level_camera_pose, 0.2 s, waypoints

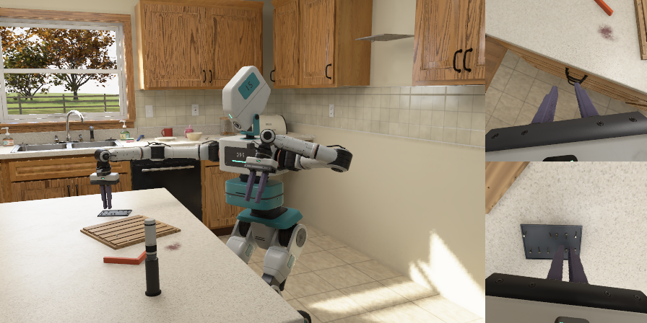R -675 556 2076, 1 100 9, -100 0 8, 11. L 34 423 1663, -26 91 -33, -79 0 61, 40. Base. Camera 594, 0 16 99, 100 1 0
R331639769501600509400500508011 L508606666474591467421500561040 B500500500

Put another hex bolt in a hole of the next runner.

R331640769
